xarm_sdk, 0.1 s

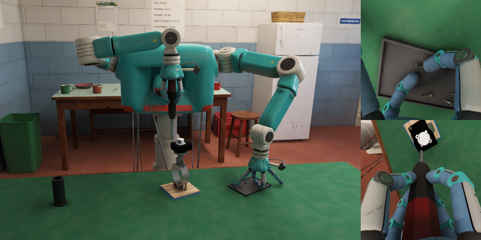R 401 1 350, 0 2 -100, 66 -75 -1, 21, tips 0 -17 123, 18 0 122, 0 17 123, -16 0 123. L 404 340 2, 1 0 -100, 100 8 1, 14, tips 0 14 111, 96 0 109, 0 -14 111, -95 0 110. Base. Camera 1522 -62 587, -96 8 -27, 8 100 1
right.set_servo_cartesian([400.8, 1.2, 349.6, -179.4, -0.8, 41.5])
right.set_gripper_position(141)
right.move_thumb(0.0, -16.9, 122.7)
right.move_index(18.0, 0.0, 122.3)
right.move_middle(0.0, 17.4, 122.6)
right.move_ring(-16.4, 0.0, 122.8)
left.set_servo_cartesian([404.2, 339.8, 1.6, 179.6, -0.2, 94.5])
left.set_gripper_position(93)
left.move_thumb(0.0, 13.6, 110.6)
left.move_index(96.0, 0.0, 108.7)
left.move_middle(0.0, -13.6, 110.5)
left.move_ring(-94.9, 0.0, 109.8)
base.move(0.0, 0.0, 0.0)

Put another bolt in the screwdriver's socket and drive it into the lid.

right.set_servo_cartesian([401.2, 1.8, 348.9, -179.4, -0.6, 41.5])
right.set_gripper_position(42)
right.move_thumb(0.0, 4.1, 110.6)
right.move_index(-12.0, -5.0, 102.3)
right.move_middle(0.0, -11.6, 102.7)
right.move_ring(13.7, -5.0, 102.1)
left.set_servo_cartesian([403.6, 340.1, -1.5, 179.9, -0.2, 94.6])
left.set_gripper_position(153)
left.move_thumb(0.0, 17.8, 113.8)
left.move_index(96.2, 0.0, 108.5)
left.move_middle(0.0, -18.4, 113.7)
left.move_ring(-96.6, 0.0, 108.8)
base.move(0.1, 0.0, 0.0)
